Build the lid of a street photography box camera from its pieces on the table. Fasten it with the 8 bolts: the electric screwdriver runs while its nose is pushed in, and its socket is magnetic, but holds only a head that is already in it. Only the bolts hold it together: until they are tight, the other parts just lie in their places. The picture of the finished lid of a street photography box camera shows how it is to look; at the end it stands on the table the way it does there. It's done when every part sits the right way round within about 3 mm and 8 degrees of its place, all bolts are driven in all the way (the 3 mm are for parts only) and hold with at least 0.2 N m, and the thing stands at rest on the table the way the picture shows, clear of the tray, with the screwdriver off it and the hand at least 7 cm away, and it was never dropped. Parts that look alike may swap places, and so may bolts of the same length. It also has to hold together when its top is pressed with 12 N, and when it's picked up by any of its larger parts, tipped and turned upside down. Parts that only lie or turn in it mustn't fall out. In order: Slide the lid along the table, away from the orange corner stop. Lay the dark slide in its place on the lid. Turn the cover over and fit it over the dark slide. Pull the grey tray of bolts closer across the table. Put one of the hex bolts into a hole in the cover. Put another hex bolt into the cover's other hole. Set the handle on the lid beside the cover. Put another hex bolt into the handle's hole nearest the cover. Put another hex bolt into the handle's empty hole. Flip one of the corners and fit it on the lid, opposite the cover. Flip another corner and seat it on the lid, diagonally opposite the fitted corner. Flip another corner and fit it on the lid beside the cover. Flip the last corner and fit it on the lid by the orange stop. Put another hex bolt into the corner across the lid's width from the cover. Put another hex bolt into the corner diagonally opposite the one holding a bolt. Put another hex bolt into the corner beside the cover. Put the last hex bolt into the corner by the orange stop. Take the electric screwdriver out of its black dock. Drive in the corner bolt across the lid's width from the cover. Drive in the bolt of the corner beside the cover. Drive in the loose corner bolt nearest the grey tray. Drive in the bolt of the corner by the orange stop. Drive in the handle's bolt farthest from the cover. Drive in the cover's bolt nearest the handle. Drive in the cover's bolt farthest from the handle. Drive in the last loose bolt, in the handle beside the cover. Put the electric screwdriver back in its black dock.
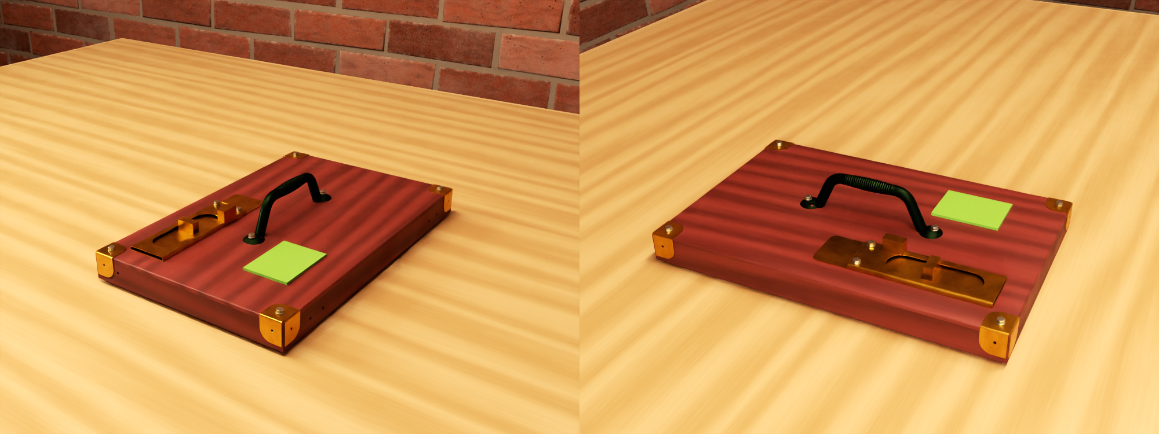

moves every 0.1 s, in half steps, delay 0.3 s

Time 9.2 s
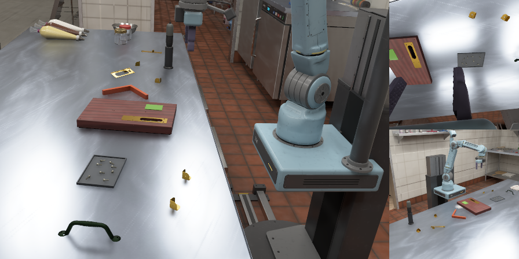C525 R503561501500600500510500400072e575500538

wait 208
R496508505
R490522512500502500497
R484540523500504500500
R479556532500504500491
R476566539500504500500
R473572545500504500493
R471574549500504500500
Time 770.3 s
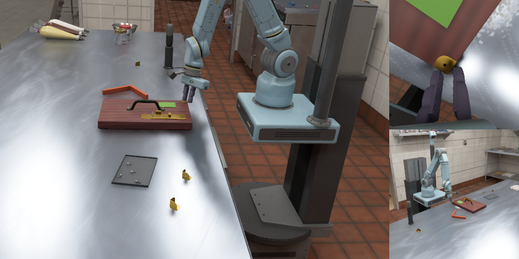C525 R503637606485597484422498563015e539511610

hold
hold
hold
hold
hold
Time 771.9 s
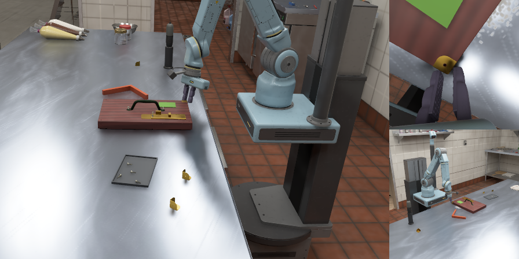C525 R503637606485597484422498563015e539511610

hold
hold
hold
hold
hold
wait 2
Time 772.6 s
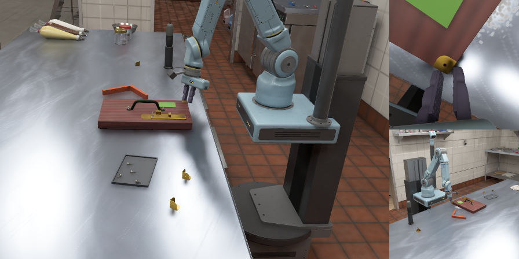C525 R503637606485597484422498563015e539511610

hold
hold
hold
hold
hold
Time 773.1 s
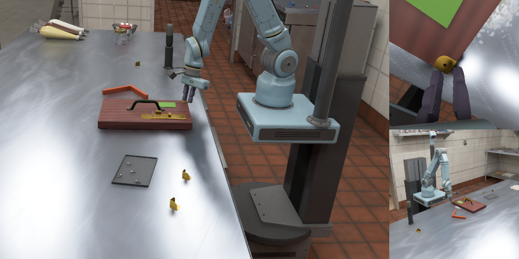C525 R503637606485597484422498563015e539511610

hold
hold
hold
hold
hold
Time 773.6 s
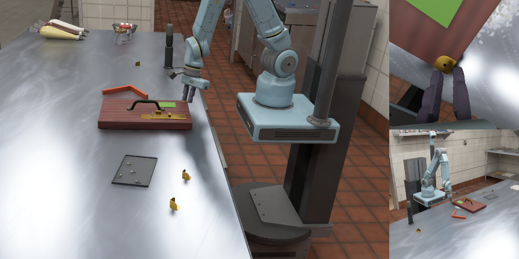C525 R503637606485597484422498563015e539511610

hold
hold
hold
hold
hold
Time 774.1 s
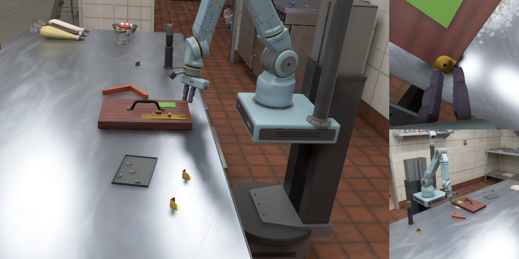C525 R503637606485597484422498563015e539511610

hold
hold
hold
hold
hold
hold
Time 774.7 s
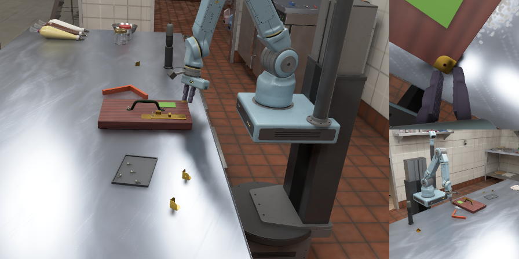C525 R503637606485597484422498563015e539511610

hold
hold
hold
hold
hold
hold
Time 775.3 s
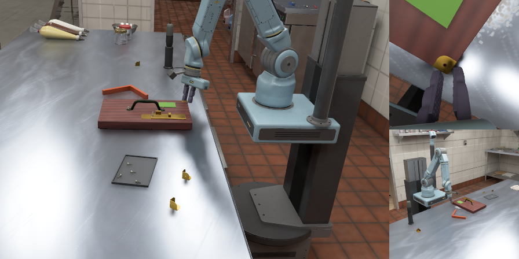C525 R503637606485597484422498563015e539511610

hold
R498500499500500500509
R496498502
R495496503
R501486506
R503472505
R502460501499496502500
